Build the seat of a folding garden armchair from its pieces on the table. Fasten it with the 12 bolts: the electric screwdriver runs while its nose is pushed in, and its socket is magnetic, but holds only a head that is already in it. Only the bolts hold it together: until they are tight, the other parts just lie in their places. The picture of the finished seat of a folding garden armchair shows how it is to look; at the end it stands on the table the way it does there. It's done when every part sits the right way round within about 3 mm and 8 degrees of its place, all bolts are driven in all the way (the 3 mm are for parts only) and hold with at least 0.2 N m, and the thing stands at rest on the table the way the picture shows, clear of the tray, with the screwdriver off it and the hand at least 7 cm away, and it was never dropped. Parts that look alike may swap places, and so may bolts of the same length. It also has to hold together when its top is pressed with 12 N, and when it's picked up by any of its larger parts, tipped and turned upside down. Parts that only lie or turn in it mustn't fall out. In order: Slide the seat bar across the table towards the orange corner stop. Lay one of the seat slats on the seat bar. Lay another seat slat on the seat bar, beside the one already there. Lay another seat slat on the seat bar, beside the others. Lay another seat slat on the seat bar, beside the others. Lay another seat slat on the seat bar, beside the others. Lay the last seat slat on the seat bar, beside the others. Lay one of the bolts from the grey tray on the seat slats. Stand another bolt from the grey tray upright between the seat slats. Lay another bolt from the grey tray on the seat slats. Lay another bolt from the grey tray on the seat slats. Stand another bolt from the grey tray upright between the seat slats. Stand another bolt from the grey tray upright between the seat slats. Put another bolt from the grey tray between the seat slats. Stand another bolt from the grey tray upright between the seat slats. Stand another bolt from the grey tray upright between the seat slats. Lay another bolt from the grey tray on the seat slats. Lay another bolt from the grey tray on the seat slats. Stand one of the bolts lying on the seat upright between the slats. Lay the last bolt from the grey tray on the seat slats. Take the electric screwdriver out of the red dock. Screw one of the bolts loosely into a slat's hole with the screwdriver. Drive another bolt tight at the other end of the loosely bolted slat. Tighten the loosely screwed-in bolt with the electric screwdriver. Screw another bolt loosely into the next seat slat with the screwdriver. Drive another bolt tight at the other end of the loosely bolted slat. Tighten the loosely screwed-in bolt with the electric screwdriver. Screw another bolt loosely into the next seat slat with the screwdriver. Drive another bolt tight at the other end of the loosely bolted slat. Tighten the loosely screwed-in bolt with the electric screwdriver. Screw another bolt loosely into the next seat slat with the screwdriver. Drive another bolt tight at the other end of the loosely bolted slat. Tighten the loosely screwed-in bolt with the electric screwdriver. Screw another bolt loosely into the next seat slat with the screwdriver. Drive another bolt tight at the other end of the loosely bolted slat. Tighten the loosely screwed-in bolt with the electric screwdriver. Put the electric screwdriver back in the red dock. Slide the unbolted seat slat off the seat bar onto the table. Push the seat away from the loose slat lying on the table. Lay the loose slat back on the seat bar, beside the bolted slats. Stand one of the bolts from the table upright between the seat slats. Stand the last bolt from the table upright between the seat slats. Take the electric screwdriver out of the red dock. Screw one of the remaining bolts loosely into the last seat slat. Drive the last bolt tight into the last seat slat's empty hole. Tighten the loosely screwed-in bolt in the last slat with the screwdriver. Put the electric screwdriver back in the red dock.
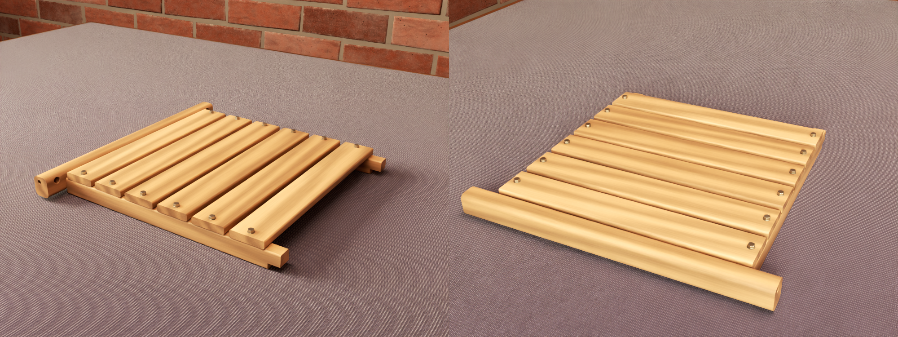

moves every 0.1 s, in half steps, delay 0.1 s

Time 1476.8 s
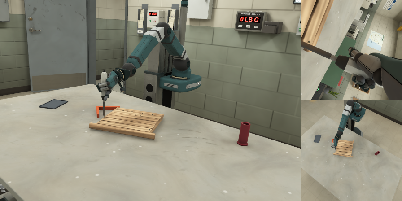C517 R443583548410535474524489404000t565596579i521532568m504534561e524514649

hold
hold
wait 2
R500498500
hold
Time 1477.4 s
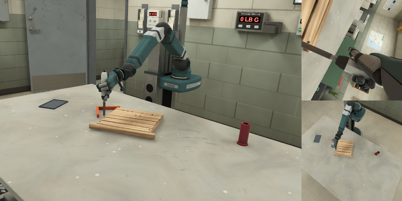C517 R443582547410535473524489404000t565596579i521532568m504534561e524514649

R500498502
hold
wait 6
R502502502
hold
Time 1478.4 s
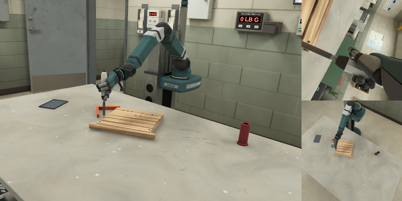C517 R443582548410535474524489404000t565596579i521532568m504534561e524514649

R502502502
R502502500
hold
hold
R502504500
